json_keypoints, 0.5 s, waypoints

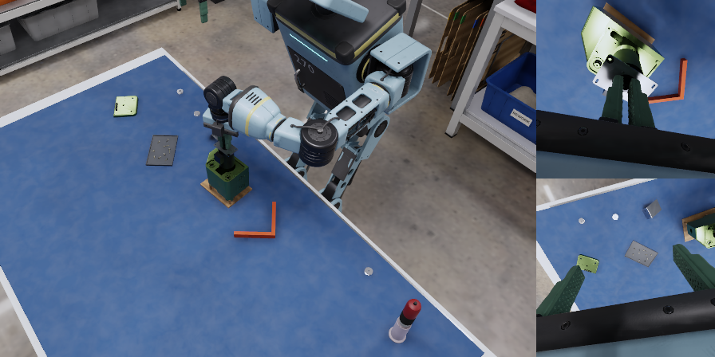R 341 -327 479, 0 0 -100, 0 100 0, 110. L 474 3 231, 0 0 -100, -46 89 1, 8. Base. Camera 1017 871 1329, -40 -48 -78, -78 63 1
{"right": {"points": [341.8, -326.5, 598.7, 341.2, -391.5, 478.7, 341.3, -261.5, 478.7]}, "left": {"points": [474.5, 2.6, 350.9, 467.4, 15.6, 231.0, 480.6, -9.5, 230.8]}, "base": [0.0, 0.0, 0.000]}

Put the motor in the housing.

{"right": {"points": [341.5, -326.6, 598.8, 340.9, -391.6, 478.8, 341.0, -261.6, 478.8]}, "left": {"points": [474.0, 3.2, 339.7, 468.9, 12.5, 219.7, 478.1, -5.2, 219.6]}, "base": [0.0, 0.2, 0.000]}
